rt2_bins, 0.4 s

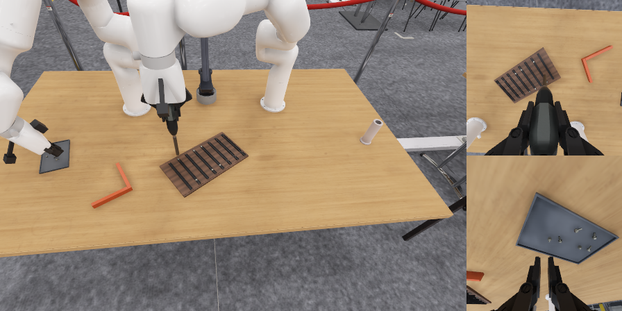R 364 -567 822, -22 25 -94, -75 -67 0, 11. L 473 -112 1073, -1 1 -100, 4 -100 -1, 30. Camera 1005 -18 1514, -63 11 -77, 11 99 6

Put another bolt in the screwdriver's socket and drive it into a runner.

0 126 124 114 128 128 128 224 128 128 128 128 128 128 255
